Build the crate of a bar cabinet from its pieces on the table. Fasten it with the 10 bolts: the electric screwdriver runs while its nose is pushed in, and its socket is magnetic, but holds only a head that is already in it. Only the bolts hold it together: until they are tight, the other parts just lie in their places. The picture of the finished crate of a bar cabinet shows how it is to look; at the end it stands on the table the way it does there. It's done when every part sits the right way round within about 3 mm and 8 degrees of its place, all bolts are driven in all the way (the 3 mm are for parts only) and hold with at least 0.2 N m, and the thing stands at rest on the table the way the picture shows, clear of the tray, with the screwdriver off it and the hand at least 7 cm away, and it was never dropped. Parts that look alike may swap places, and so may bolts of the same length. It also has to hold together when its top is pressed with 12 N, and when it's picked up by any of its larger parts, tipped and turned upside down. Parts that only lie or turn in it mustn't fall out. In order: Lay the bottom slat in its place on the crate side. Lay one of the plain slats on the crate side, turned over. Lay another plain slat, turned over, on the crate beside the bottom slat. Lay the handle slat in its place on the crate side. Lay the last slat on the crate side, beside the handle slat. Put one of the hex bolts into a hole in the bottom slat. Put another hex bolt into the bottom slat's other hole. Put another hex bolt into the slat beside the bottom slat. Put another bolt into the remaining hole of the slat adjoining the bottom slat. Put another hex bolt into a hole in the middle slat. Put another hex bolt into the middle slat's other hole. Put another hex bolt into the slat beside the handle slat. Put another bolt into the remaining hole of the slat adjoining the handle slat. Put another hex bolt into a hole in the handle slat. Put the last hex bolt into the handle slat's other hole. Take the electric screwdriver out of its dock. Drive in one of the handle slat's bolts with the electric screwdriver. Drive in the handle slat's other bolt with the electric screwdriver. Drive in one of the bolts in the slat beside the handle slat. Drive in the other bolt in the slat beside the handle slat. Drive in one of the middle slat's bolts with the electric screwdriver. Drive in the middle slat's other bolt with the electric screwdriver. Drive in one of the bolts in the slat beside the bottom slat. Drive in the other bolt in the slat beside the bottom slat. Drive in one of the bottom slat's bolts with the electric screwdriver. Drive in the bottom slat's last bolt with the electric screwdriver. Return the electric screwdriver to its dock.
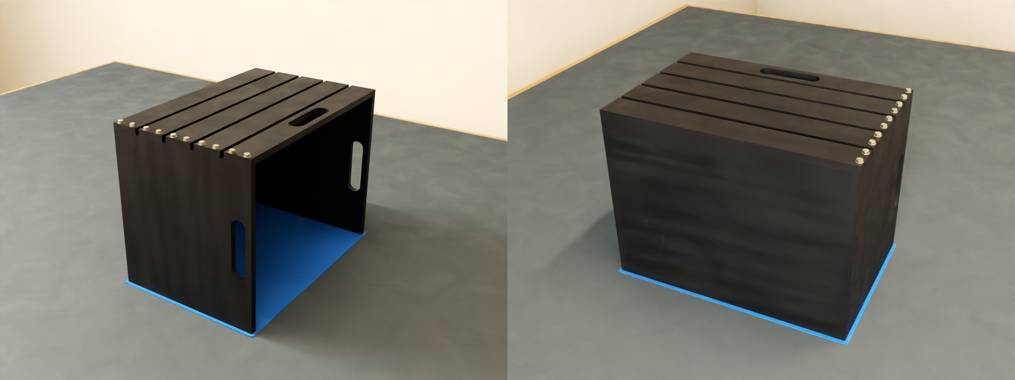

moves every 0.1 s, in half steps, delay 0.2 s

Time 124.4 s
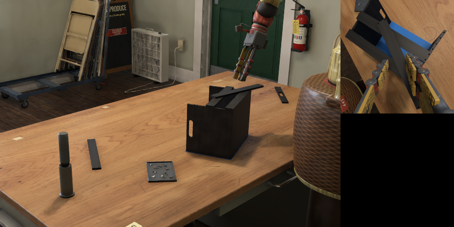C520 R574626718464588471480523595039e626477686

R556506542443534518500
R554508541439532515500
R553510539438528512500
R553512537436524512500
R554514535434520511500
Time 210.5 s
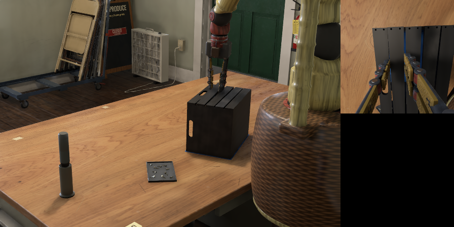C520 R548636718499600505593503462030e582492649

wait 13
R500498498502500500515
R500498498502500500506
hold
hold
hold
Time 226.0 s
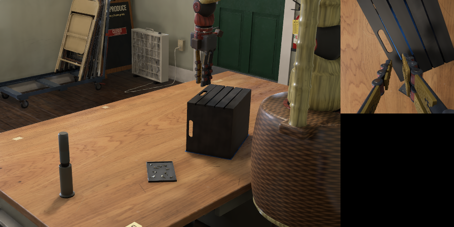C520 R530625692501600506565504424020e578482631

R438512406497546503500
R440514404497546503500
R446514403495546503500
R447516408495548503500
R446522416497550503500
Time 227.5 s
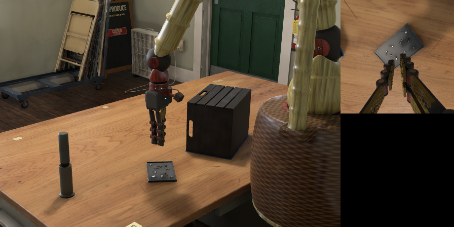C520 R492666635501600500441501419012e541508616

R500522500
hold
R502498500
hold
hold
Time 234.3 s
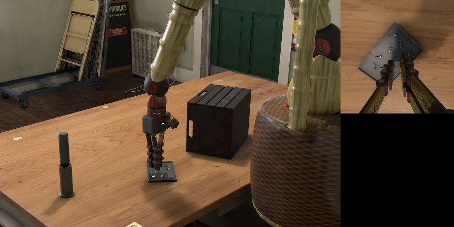C520 R491681632500600500435500424012e536518617

R505508497
R504508499500498500500
R502508498
R502508500
R504508499
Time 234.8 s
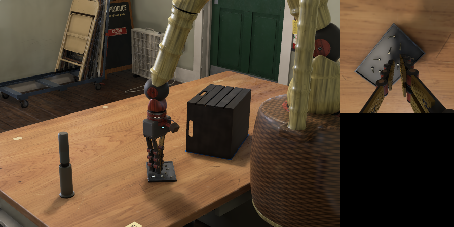C520 R491684631500600500435500424012e534520617

R504504499
R502500500
hold
hold
hold
hold
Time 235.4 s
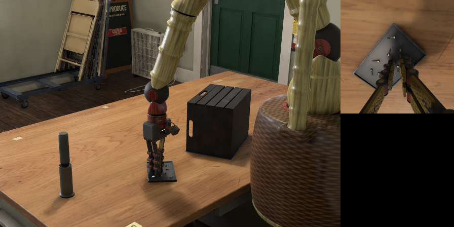C520 R492686631500600500435500424012e534522618

R502496498500500502488
hold
R504496501500500500500
hold
hold
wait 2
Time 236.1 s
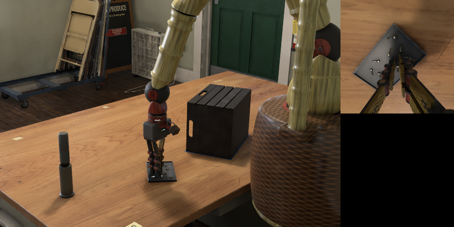C520 R492686631500600500435500424007e534522618

hold
hold
hold
hold
hold
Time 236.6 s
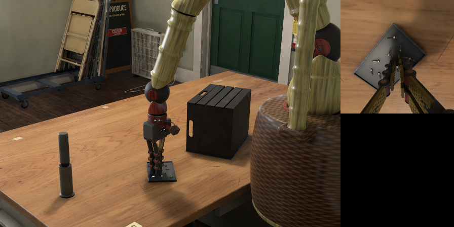C520 R492686631500600500435500424006e534522618

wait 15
R502484500
R503466503
R512440509500508500500
R525416516500522500500
R532400520500532500500
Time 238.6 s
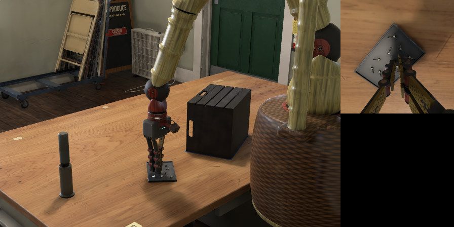C520 R492682632500600500435500424006e537516617

R538398523500536498500
R539400525498538498500
R539400525498540498500
R539400525500540498500
R543400526500540498500
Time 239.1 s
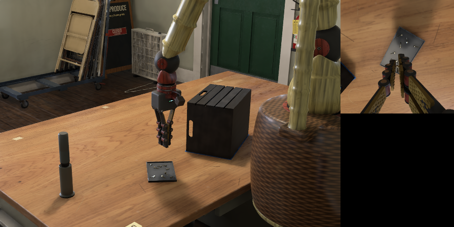C520 R499659637499600500417499444006e550500617

R547402529500540498500
R552406531498542498500
R565426538498542498500
R581454547499542496500
R590480556501542496500
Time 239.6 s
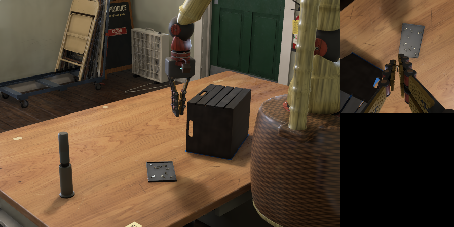C520 R511634644498600500403499478006e570483614

R591496560500542498500
R593506560500540498500
R595510561502540498500
R593512560503540497500
R589512559503538497500
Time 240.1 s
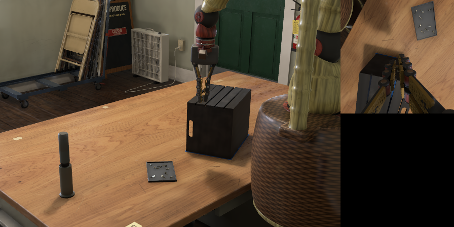C520 R533629658499600499401499515006e584478616

R569518547502528498500
R543524526500516498500
R522520511500508498500
hold
hold
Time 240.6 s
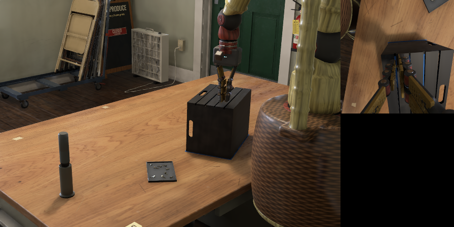C520 R552633671499600500409499542006e589479622

hold
R502498498
hold
hold
hold
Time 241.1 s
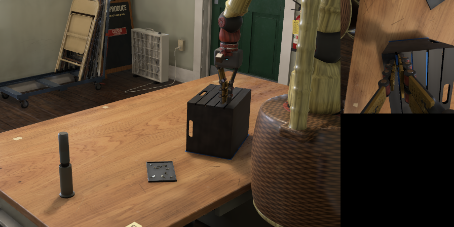C520 R553635671500600501410500543006e588480623

hold
hold
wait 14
R502500498
R502504498500498500500
R504508499500496498500
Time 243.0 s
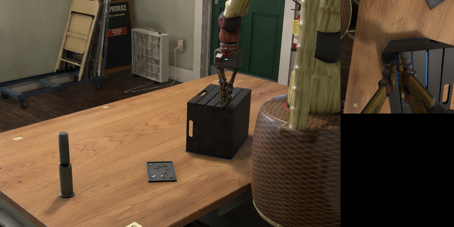C520 R553635672500600500410500543006e588480623

R502508498
R502506498
Re500508498
hold
hold
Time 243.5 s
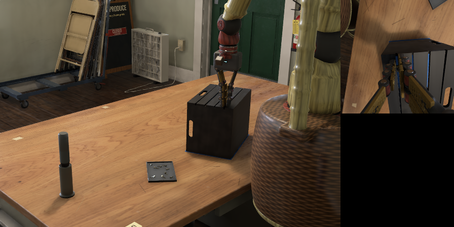C520 R553637671501600501409501542006e587481624

hold
hold
hold
R502498498500500502514
R502496498500500502505
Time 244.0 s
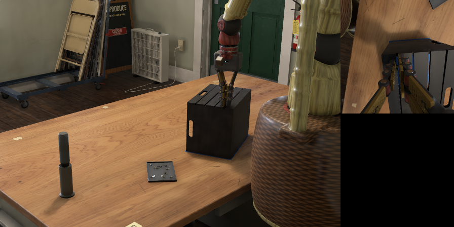C520 R553637671501600501409500542006e588482624

hold
hold
hold
hold
hold
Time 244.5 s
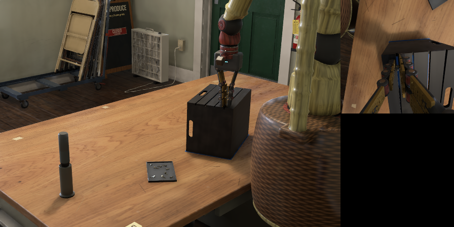C520 R553637671500600500409500542012e588481623

hold
R502498498
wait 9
R502496500
R506496508
R511496517
R512496519
R510498519
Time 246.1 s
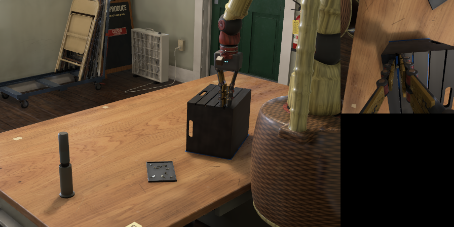C520 R553637672500600500409500542011e588482624

R506500512
R503500503
hold
hold
hold
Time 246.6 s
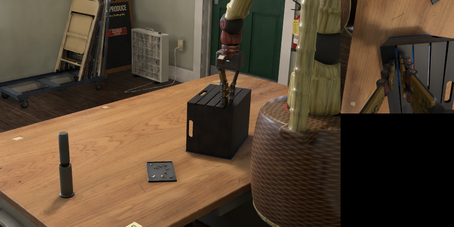C520 R555637676500600500409500542011e588482626

hold
hold
hold
hold
R500498498
R498498498
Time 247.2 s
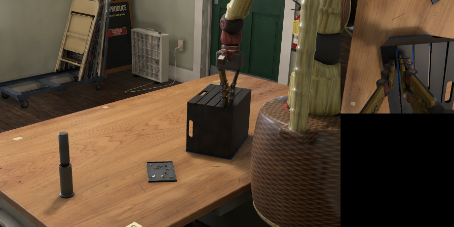C520 R555637676500600500409500542011e588482626

hold
R500500498
hold
hold
hold
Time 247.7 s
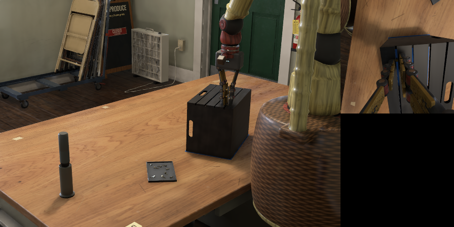C520 R554637675500600500409500542011e588482626

hold
hold
hold
R502500498500500500489
hold
R502502498
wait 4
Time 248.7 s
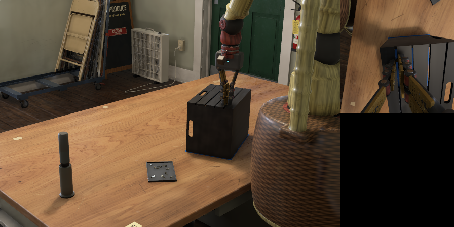C520 R554638675500600500409500542006e588482626

hold
hold
hold
hold
hold
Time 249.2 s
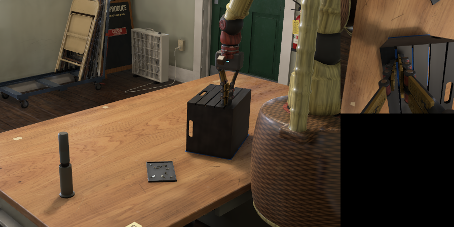C520 R554638675500600500409500542005e588482626

R502496498
R502484498
R502470498
R500462498
R503466505500498500500
R515478524500490500500
R528490549500482500500
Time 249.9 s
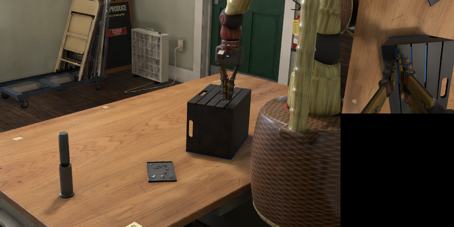C520 R554632675500600501409500541005e590480623

R539492571500474500500
R546490585500468498500
R553488592500464498500
R554488595502464498500
R550492594502462498500
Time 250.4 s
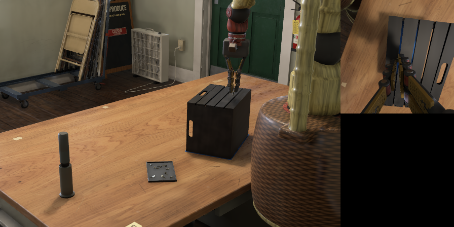C520 R563629692500600500402500521005e592480629

R547498591502460498500
R543504590502462498500
R542506586502466498500
R537508570502476498500
R531506552504488499500
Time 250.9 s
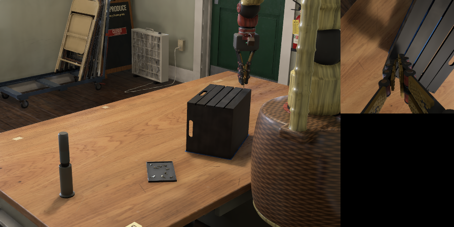C520 R575629716500600499401499487005e595485644

R521504532
R514502520
R506500510
R502498502500500500500
hold
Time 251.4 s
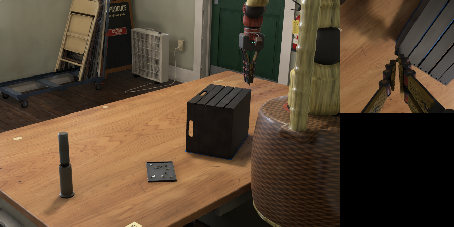C520 R582631728500600501402500478005e597490652

hold
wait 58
R499500494
R499506485
R498510483
R499506487
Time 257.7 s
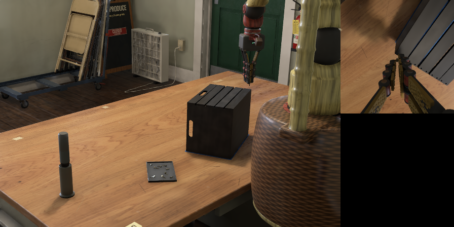C520 R582632728500600500402500478005e597490653

hold
R499498496
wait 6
R502498498
R502500498
hold
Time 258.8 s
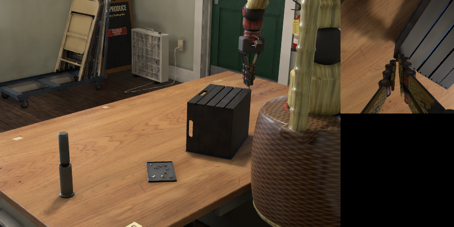C520 R581634726500600500402500478005e597491653

R500500498
R498500498
R498502498
R500502498
R502502498
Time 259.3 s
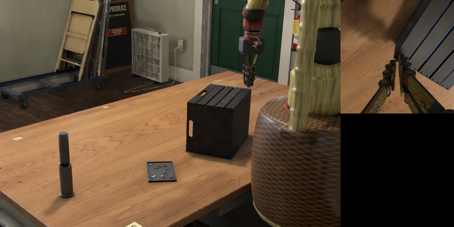C520 R581635726500600500402500478005e597491653

R502502498
R500502498
R500500498
hold
hold
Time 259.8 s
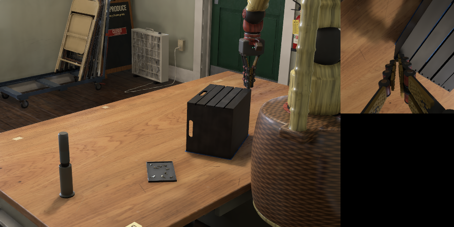C520 R581636726500600500402500478005e597492654

hold
hold
hold
hold
hold
hold
R502496498
hold
R500496498
hold
R501498496
R501500496
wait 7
R498498498
R498496498
R498498498
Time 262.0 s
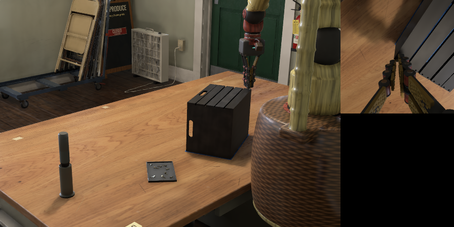C520 R582636726500600500402500478005e597492654

hold
R501500496
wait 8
R501498496
R501496496
hold
R501498496
R499500496
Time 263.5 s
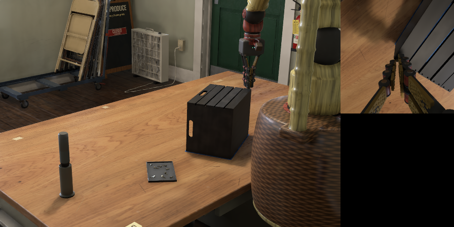C520 R581636726500600500402500478005e597492654

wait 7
R499500496500500500514
R499500496500500500506
hold
hold
hold
hold
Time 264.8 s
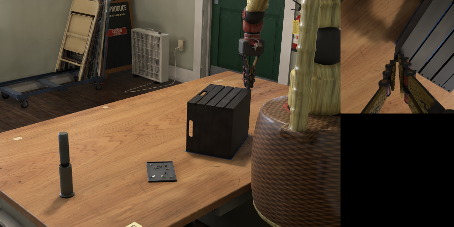C520 R581636726500600500402500478005e597492654

hold
hold
hold
hold
hold
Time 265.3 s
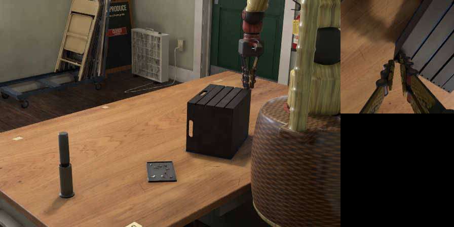C520 R581637726500600500402500478012e597492654

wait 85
R500492498
R498476498
R492464490
R470468460
R446480430
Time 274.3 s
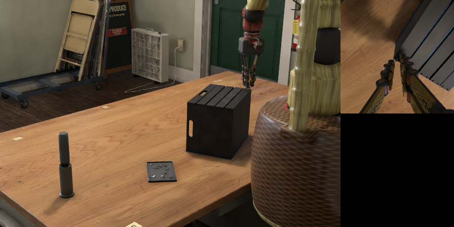C520 R581634726500600500402500478012e597491653

R431490416
R425494417
R423496417
R423494415
R426492413
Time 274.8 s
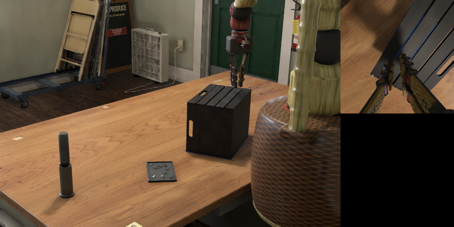C520 R565630708501600501402501478012e592485642

R426490411
R428490412
R429492414
R431494418
R430496420
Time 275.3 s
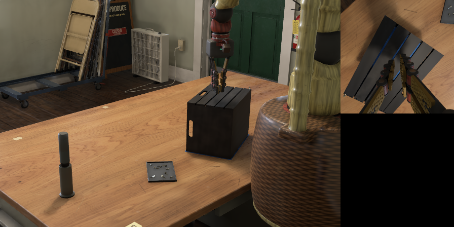C520 R545629685501600501402501478012e585481629

R429498418
R427500415e474508469
R427500415
R429506416
R432516421
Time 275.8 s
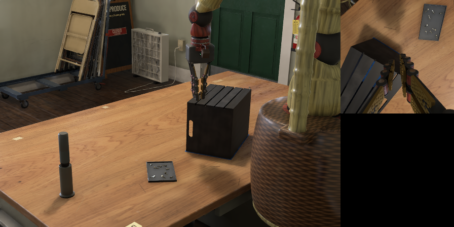C520 R526629663501600501402502478012e579480620

R439534426
R450562441
R461586456
R469600464
R470602469
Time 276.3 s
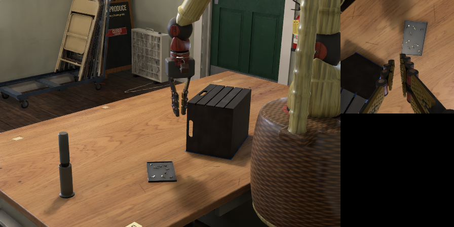C520 R509640644501600501402502478012e567485615

R474602471
R473598473
R476594470
R479588466
R489568477
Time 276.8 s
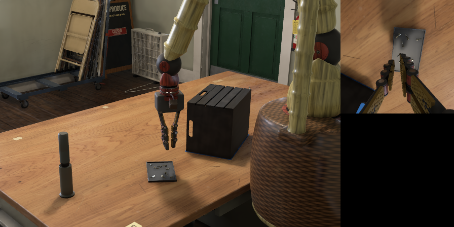C520 R501667636501600501402502478012e548503618

R494544490
R500520500
hold
hold
hold
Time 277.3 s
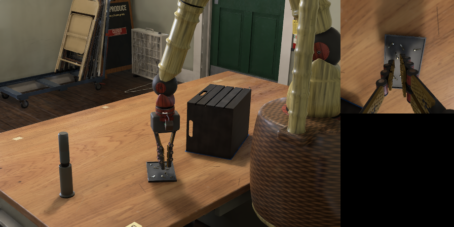C520 R498680632501600501402501478012e538515618

hold
hold
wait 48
R502498500500502502500
R502502500
R504506501500504500500
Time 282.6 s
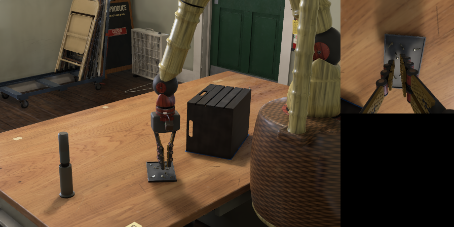C520 R498680632500600500402500478012e538515618

R504508501500504500500
R504510501500504500500
R506510499502504502500
R506508499502504502500
R504508499
